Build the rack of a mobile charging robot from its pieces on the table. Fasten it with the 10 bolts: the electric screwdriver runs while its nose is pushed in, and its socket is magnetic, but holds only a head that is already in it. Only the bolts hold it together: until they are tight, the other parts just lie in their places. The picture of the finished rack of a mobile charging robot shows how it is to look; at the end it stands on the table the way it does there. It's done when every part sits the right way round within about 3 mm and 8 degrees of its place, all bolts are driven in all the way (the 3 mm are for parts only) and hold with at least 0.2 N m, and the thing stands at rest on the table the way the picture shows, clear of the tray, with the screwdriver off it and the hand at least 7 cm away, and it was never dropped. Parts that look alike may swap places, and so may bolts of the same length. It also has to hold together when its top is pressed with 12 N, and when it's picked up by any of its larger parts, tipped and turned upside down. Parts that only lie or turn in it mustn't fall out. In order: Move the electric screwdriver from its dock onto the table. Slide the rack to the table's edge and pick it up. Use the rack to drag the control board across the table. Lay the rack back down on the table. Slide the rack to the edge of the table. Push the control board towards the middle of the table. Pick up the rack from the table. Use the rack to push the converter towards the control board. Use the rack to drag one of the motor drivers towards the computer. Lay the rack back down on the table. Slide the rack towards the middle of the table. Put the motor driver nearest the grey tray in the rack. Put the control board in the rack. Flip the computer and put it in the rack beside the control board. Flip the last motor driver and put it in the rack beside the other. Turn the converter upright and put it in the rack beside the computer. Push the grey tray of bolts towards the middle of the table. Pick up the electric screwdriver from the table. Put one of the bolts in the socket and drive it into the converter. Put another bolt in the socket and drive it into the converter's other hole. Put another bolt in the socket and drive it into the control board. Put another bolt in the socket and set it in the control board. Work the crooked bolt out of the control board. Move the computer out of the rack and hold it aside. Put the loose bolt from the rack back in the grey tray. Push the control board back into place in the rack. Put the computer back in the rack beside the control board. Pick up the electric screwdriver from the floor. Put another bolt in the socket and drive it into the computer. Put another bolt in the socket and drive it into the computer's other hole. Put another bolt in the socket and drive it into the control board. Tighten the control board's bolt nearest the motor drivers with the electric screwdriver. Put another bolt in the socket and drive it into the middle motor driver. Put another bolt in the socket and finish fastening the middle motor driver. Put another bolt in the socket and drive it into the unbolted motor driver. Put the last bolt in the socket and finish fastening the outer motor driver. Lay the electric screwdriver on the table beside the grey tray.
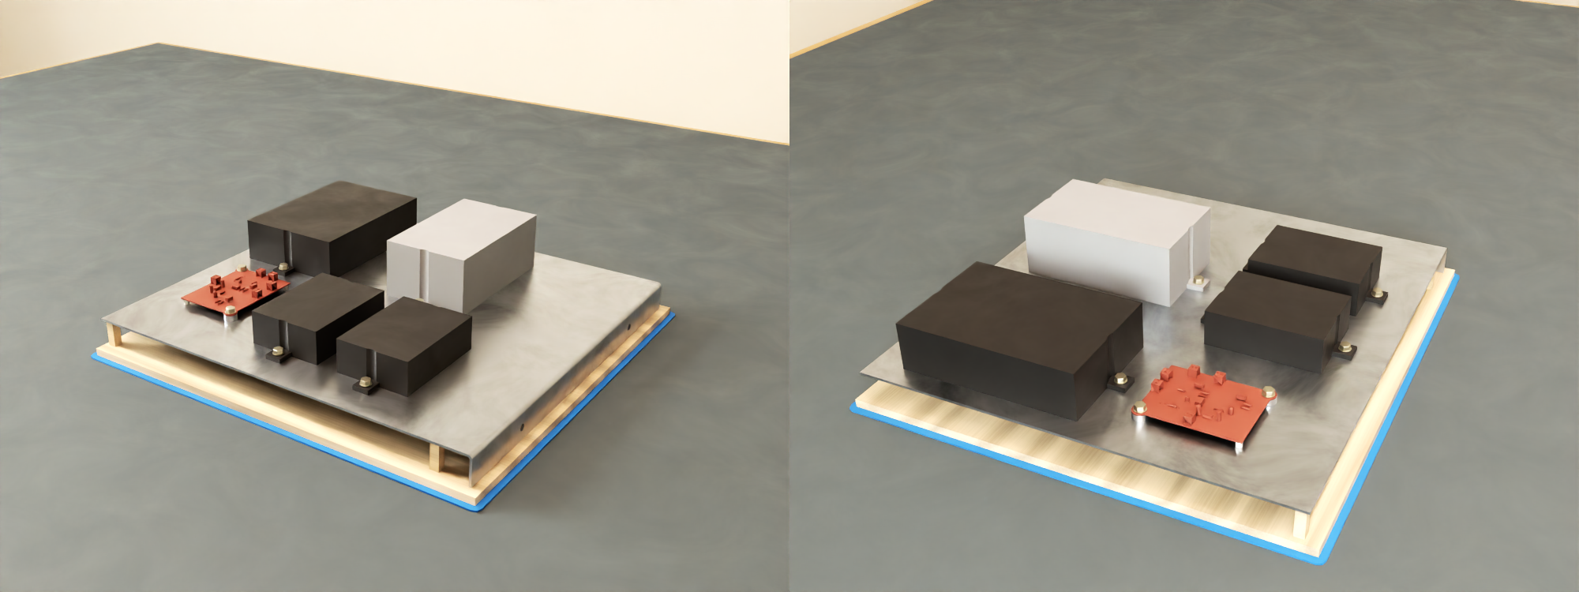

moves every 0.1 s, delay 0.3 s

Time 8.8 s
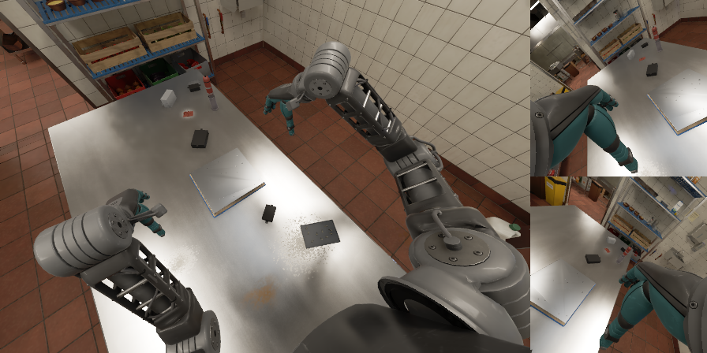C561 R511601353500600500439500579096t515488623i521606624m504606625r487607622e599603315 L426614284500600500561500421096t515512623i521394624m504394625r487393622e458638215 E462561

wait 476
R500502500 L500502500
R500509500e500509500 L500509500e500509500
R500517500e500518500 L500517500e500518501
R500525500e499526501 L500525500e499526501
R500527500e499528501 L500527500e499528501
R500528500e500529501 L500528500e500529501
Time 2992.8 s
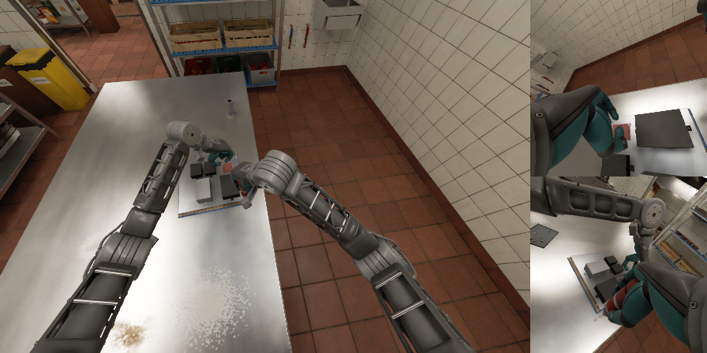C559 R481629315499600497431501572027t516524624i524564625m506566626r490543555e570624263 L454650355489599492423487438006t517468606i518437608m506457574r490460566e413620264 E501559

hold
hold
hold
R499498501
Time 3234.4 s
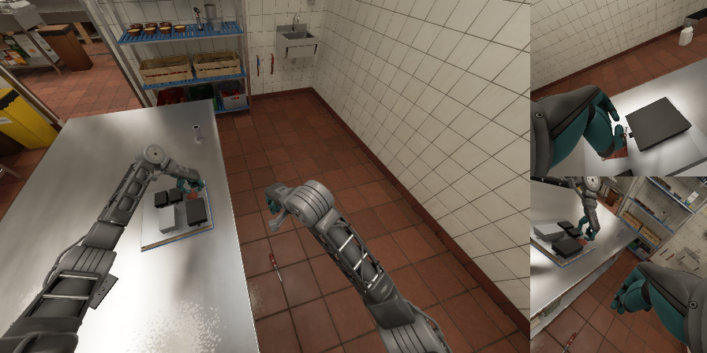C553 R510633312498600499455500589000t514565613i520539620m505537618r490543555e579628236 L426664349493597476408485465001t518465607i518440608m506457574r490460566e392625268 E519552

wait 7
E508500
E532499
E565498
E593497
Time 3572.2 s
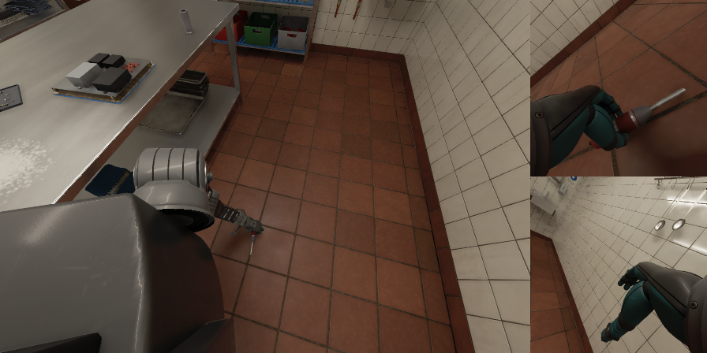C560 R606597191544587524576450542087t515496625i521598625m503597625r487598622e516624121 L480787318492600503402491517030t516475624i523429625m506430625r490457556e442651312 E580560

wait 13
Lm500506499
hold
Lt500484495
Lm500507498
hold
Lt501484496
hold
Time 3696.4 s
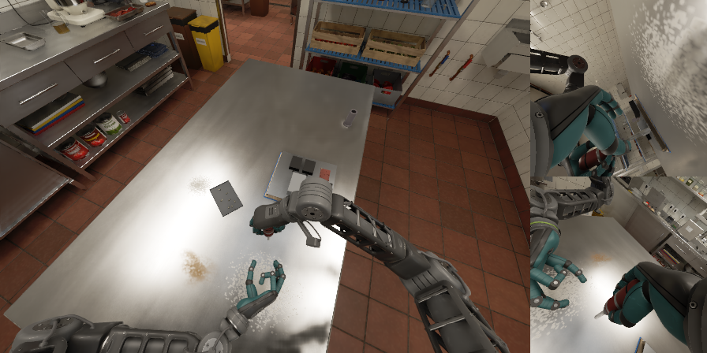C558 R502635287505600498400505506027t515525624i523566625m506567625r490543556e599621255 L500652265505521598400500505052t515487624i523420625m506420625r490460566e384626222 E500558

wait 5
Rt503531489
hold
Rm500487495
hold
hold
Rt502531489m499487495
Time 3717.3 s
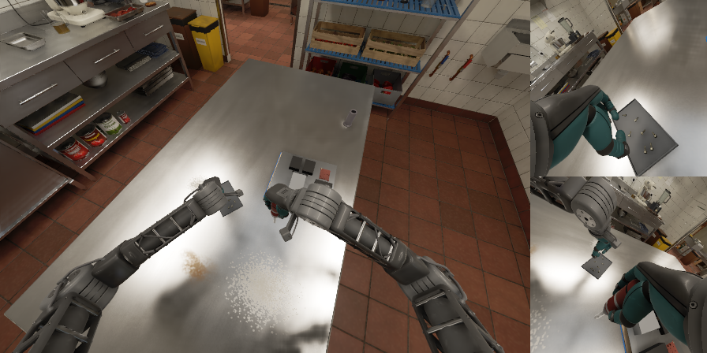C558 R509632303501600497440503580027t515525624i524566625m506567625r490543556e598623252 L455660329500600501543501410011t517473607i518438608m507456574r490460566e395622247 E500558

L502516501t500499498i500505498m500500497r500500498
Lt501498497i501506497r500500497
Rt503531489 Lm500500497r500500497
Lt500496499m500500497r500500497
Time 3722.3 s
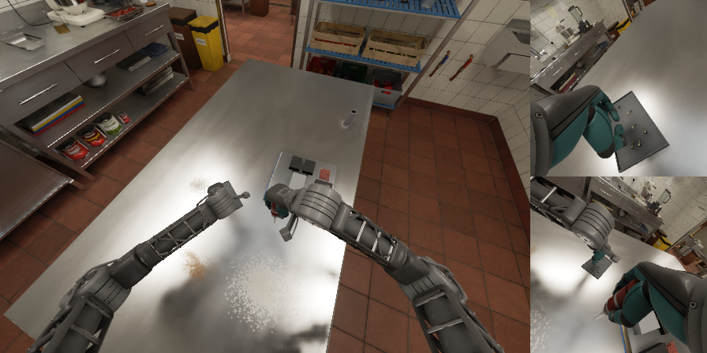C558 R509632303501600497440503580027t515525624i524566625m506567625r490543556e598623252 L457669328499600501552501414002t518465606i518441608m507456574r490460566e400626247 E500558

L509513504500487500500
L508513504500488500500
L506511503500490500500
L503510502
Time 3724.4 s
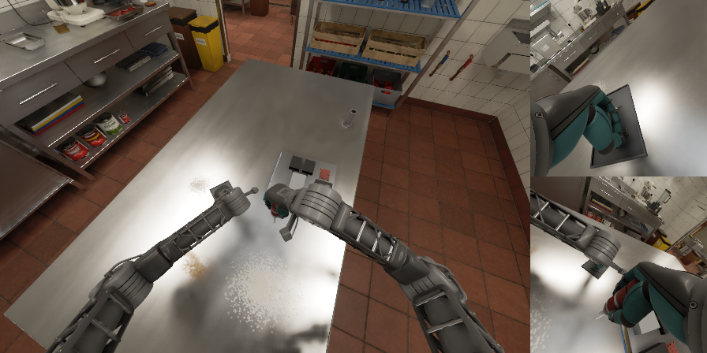C558 R509632303501600497440503580027t515525624i524566625m506567625r490543556e598623252 L461678330499600501570501428000t517461607i519447608m507456574r490460566e412630250 E500558

hold
Lt500496498i500504498m500500497r500500497
Lt501495498i501505498m500500497r500500497
Li501506497m500500497
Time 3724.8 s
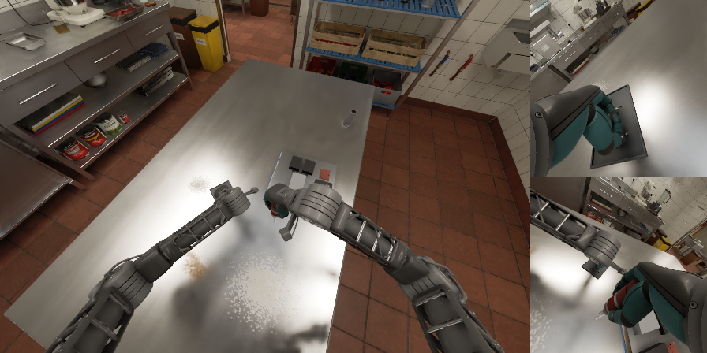C558 R509632303501600497440503580027t515525624i524566625m506567625r490543556e598623252 L461678330499600501570501428000t518460606i519448608m507456573r490460565e412630250 E500558

Lt501494497m500500497r500500497
Li501506496m500500497r500500497
Lm500500497
Lm500500497r500499498
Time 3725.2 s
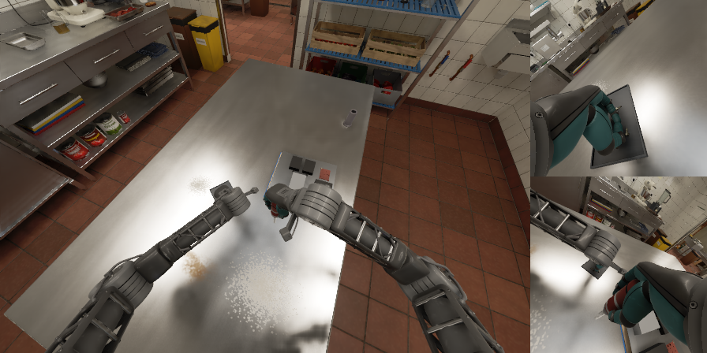C558 R509632303501600497440503580027t515525624i524566625m506567625r490543556e598623252 L461678330499600501570501428000t518460606i519448608m507456569r490459561e412630250 E500558

L500497500t500495498i500505497m500500497r500499498
L500494500t500496498i500504497m500499498
L500490500t500497498m500499500r500499500
L501489501i501503498m500500502
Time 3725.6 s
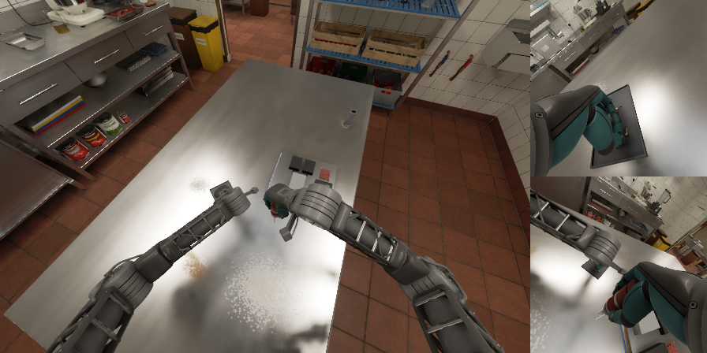C558 R509632303501600497440503580027t515525624i524566625m506567625r490543556e598623252 L461678330499600501570501428000t518460606i520448608m507456565r490459558e412630250 E500558

Lt500497499r500500502
L500497500m500501502
Lt500498499m500500502r500501502
hold
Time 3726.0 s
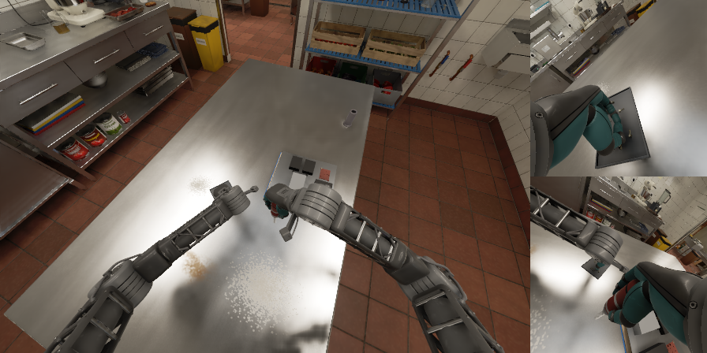C558 R509632303501600497440503580027t515525624i524566625m506567625r490543556e598623252 L461674330499600501570501428000t517461606i519448608m507455564r490458557e411629250 E500558

Lm500500502r500500502
Li500502498
hold
hold
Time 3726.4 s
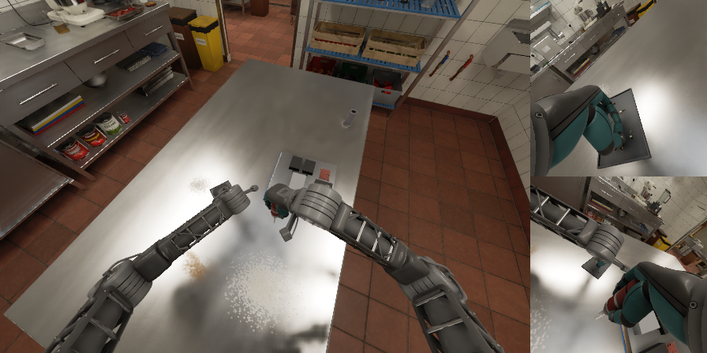C558 R509632303501600497440503580027t515525624i524566625m506567625r490543556e598623252 L461674330499600501570501428000t517461606i520448608m507456567r490459559e411629250 E500558

Rt504531489 Lm499500501
hold
hold
Rt503531489
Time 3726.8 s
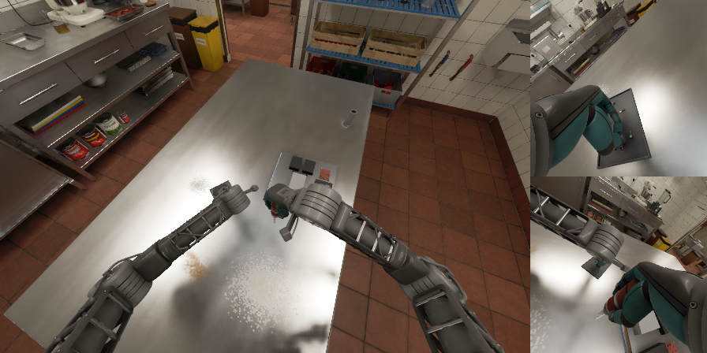C558 R509632303501600497440503580027t515525624i524566625m506567625r490543556e598623252 L461674330499600501570501428000t517460606i519448608m507456568r490458561e411629250 E500558

hold
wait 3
L500500497500505501500
L500500494500511501500e485496496
L499501491500516501500
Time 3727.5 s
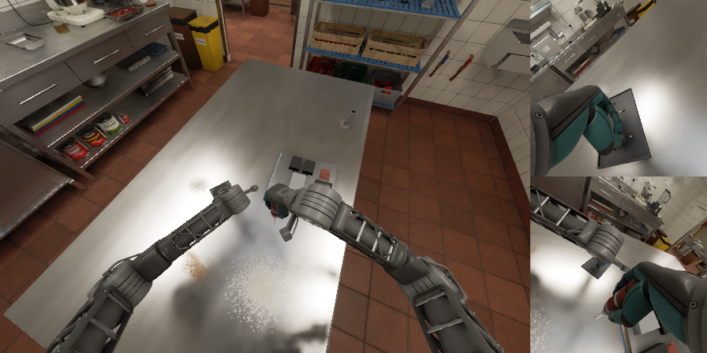C558 R509632303501600497440503580027t515525624i524566625m506567625r490543556e598623252 L461674330499600501570501428000t517460606i519448608m506456569r490458561e411629250 E500558

L498500490500518501500
L499500489500519500500
L500500489499519500500
L499500489499520501500
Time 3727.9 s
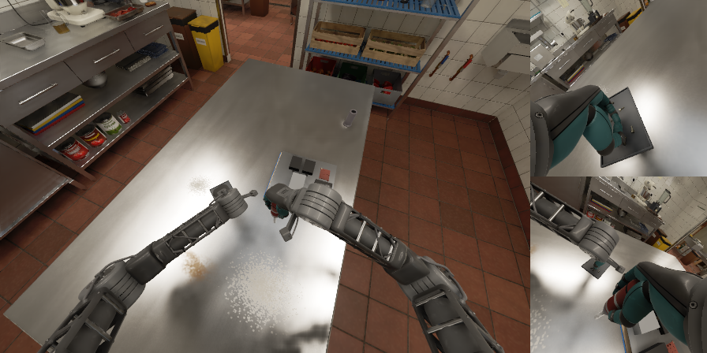C558 R509632303501600497440503580027t515525624i524566625m506567625r490543556e598623252 L461674328498600501560502420000t517460606i519448608m506456569r490458561e406628249 E500558

L499500489500520501500
L499500489500519500500
L499501489499519500500e478487493
L499500490499519501500
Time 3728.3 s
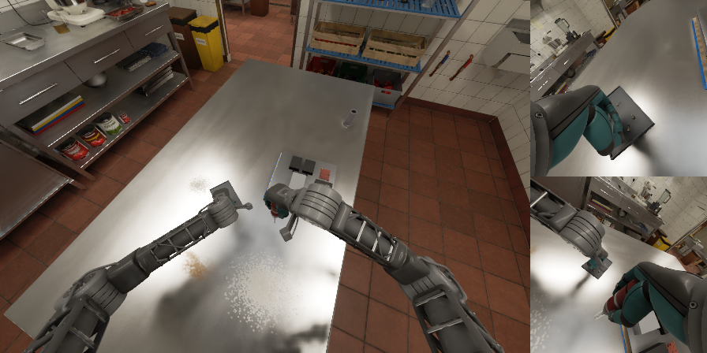C558 R509632303501600497440503580027t515525624i524566625m506567625r490543556e598623252 L461674324497600501535502406000t517460606i519448608m506456569r490458561e397626244 E500558

L499500490500519501500t500499500
L500500489500520500500
Rm500486494 L500501488500520500500
L499500489500519500500
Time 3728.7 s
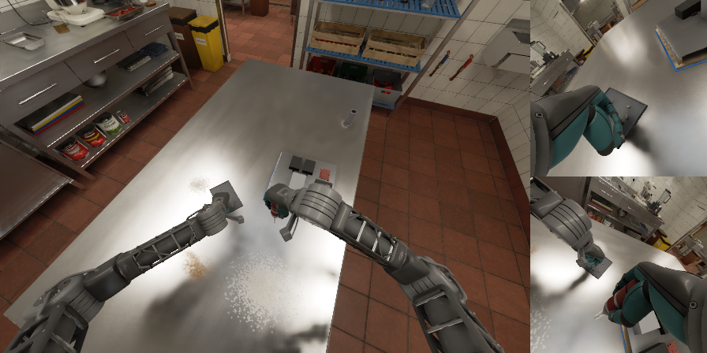C558 R509632303501600497440503580027t515525624i524566625m506567625r490543556e598623252 L460674319496600501508502400000t517460606i519448608m506456569r490458561e389621241 E500558

L499500490500519501500
L499499490500519501500
Rt502531489 L499500490500519501500
L499500490500519500500
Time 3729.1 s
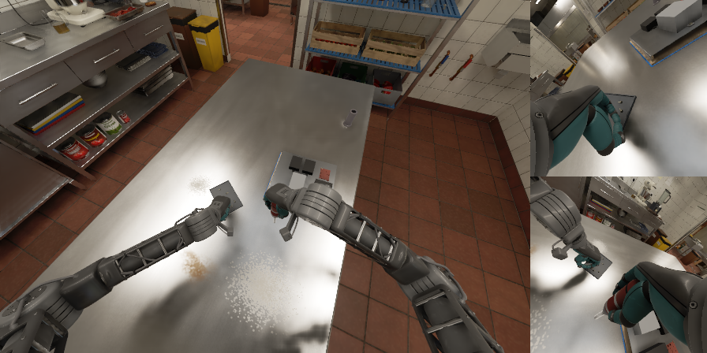C558 R509632303501600497440503580027t515525624i524566625m506567625r490543556e598623252 L460674314496600503480502402000t517460606i519448608m506456569r490458561e382616238 E500558

L500499489501520500500
Rt503531489 L500499489501520500500
L499500489500519501500
L499500489500519501500
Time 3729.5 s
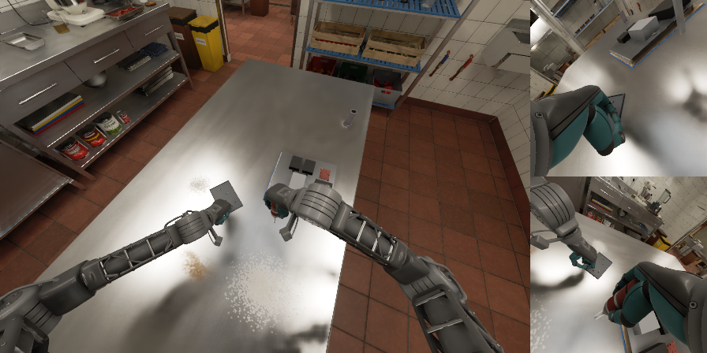C558 R509632303501600497440503580027t515525624i524566625m506567625r490543556e598623252 L460674310495600504454502411000t517460606i519448608m506456569r490458561e376610236 E500558

R500499501 L500500489500519500500
R499500504497501502500 L500500489500519500500e493484502
R498501507493502505500 L499500489500519500500
R496502509489502508500 L499500490501520500500
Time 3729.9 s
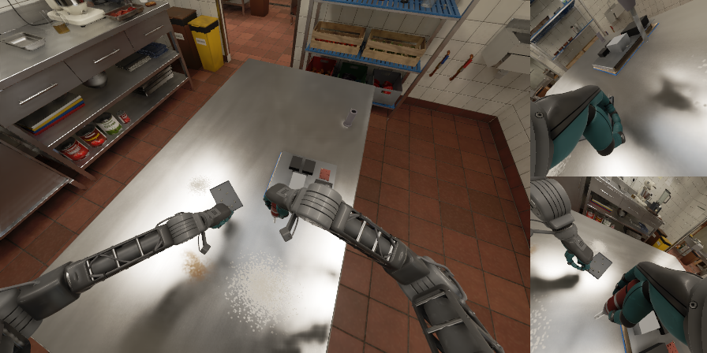C558 R509632303501600497440503580027t515525624i524566625m506567625r490543556e598623252 L460674305496600507431502427000t517460606i519448608m506456569r490458561e372605235 E500558

R494503510486502510500 L500500489501520500500
R493504510485502511500 L500500489501519500500
R493505510485502511500 L500499489501519501500
R492506510486503512500 L499500489500520501500
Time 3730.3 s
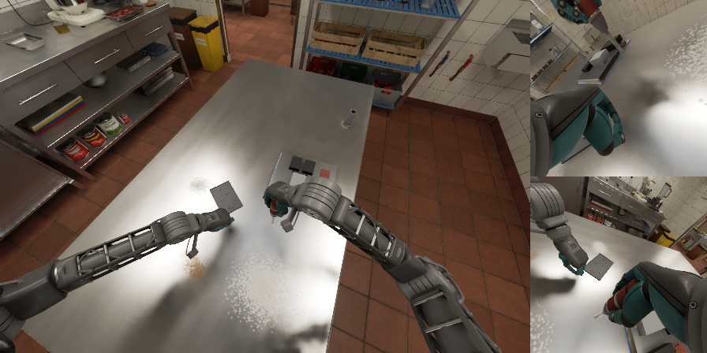C558 R508633304495599488441507581027t515525624i524566625m506567625r490543556e597624252 L460674301498600509414503449000t517460606i519448608m506456569r490458561e370599235 E500558

R492507510486503511500 L499500489500520500500
R492509509485502511500 L499501489500520500500
R492511508485502511500 L500500488501520500500
R491512507486503511500t504531489 L500499489501520500500
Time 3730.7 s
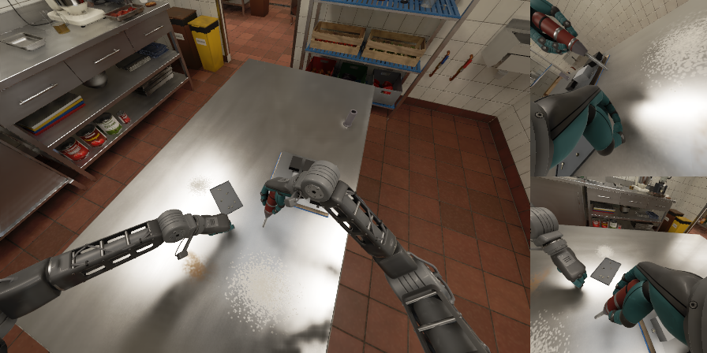C558 R504635308479592468442515580027t515525624i524566625m506567625r490543556e592626252 L460674296500599510403502474000t517460606i519448608m506456569r490458561e369596236 E500558

R491513506486503511500 L500500488501519500500
R490514505485502511500 L499500489501519500500
R489515505485502511500 L500500489501519500500
R488516504485503511500 L500500489500520500500
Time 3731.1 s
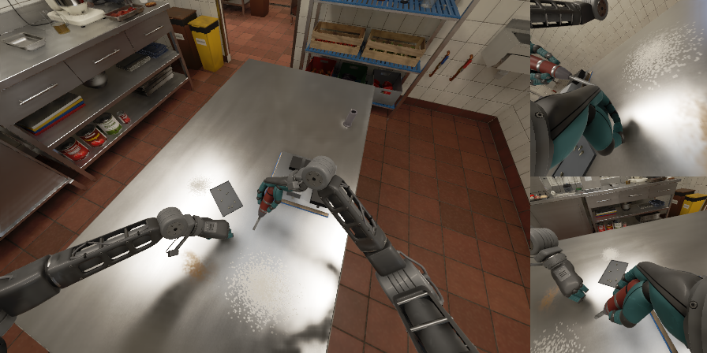C558 R500639310464579450442523578027t514525624i524566625m506567625r490543556e587629252 L460674291503599511400503502000t517460606i519448608m506456569r490458561e369596237 E500558

R488517503486503511500 L500500488500520500500
R489518501486502511500 L500500488501519500500
R488519500486502510500e488505499 L500501489501519500500e504500508
R487523500487502509500e492502501 L500501490500519500500
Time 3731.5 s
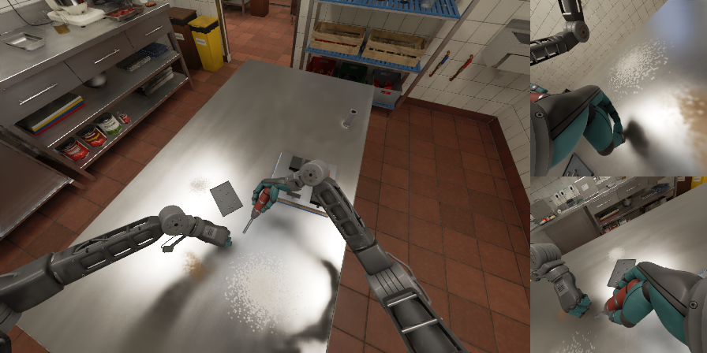C558 R495645311451559436440530574027t514525624i524566625m506567625r490543556e581632250 L460674287506599511405502530000t517460606i519448608m506456569r490458561e370597238 E500558

R487526499490502507500e495500502 L499501492500518500500
R487526496494502505500e497500500 L500503493500514500500
R488525491497501502500 L500506494500508500500
R489521489 L500509496500504500500
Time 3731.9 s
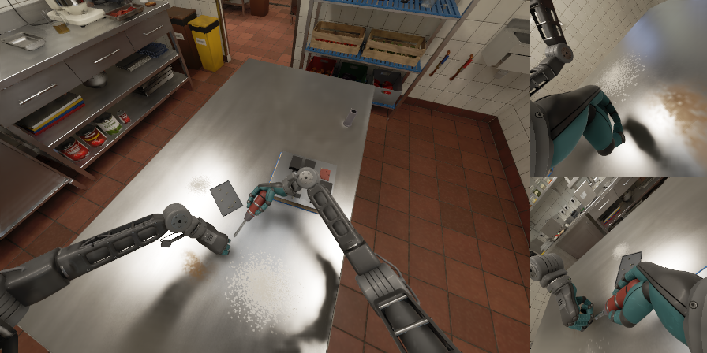C558 R489652311442538428437535569027t514525624i524566625m506567625r490543556e576634250 L460674282509599510416502554000t517460606i519448608m506456569r490458561e372597241 E500558

R490514489 L499510498
R494507493 L500506500
Rt505531489
R500500501500500500500
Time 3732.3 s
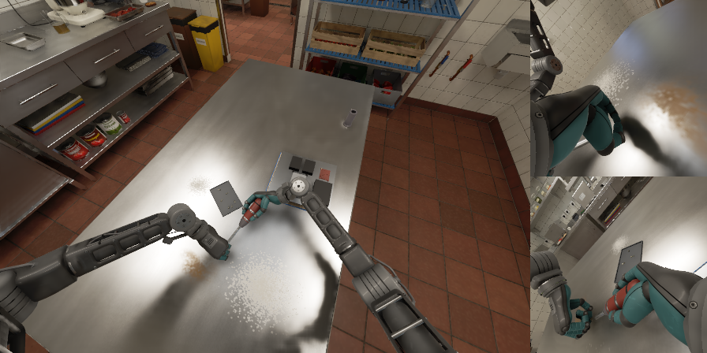C558 R484662308439531427436537568027t514525624i524566625m506567625r490543556e574635249 L460676280511599509425502566000t517460606i519448608m506456569r490458561e373598242 E500558

hold
hold
hold
hold
